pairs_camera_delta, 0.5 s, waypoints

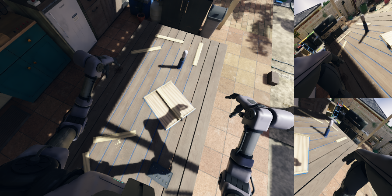R 492 50 622, -1 36 93, 17 -92 36, 96, tips 15 -12 123, 26 105 124, 5 106 125, -16 106 122, -40 102 103. L -234 -188 714, 0 37 93, -49 81 -32, 96, tips 15 12 123, 26 -105 124, 5 -106 125, -16 -106 122, -40 -102 103. Base. Head 20 69. Camera 1586, 0 -36 -93

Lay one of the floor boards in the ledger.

R: position x=+0 y=+0 z=+0 rotation rx=+0.1 ry=+0.0 rz=+0.0 thumb thumb_x=+0 thumb_y=+0 thumb_z=+0 | L: position x=+0 y=+0 z=+0 rotation rx=+0.0 ry=-0.1 rz=+0.0 thumb thumb_x=+0 thumb_y=+0 thumb_z=+0 | base forward=-72 left=-105 turn_left=+6.8
